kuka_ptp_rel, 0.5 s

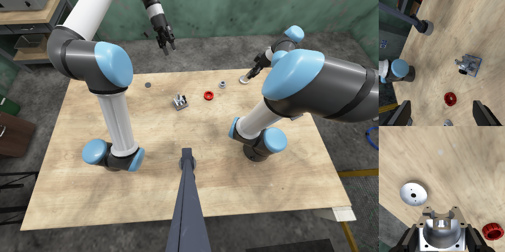R joints -29 -6 125 121 74 -84, 512 -439 165, 15 23 -96, -82 57 1, 60. L joints 13 32 54 48 64 -46, 549 59 319, -64 -30 -71, 51 52 -69, 79. Camera -103 -4 839, 38 -2 -92, -6 -100 0

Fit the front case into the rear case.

R: PTP_REL {A1 9.26, A2 -5.15, A3 2.51, A4 2.28, A5 -5.46, A6 15.57}
R: GRIP(50.6)
L: PTP_REL {A1 0.17, A2 1.08, A3 -1.74, A4 -1.61, A5 -0.17, A6 -0.62}
